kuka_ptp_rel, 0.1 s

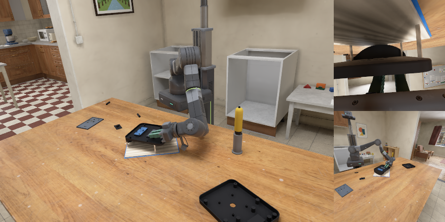R joints -64 78 58 -55 97 -37, 500 403 78, 52 -80 -31, 84 54 0, 17. Torso joints 449. Base. Camera 930 1305 630, -46 -79 -40, -85 53 -8

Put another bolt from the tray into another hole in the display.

PTP_REL {A1 0.03, A2 -0.42, A3 0.40, A4 -0.02, A5 -0.01, A6 -0.02}
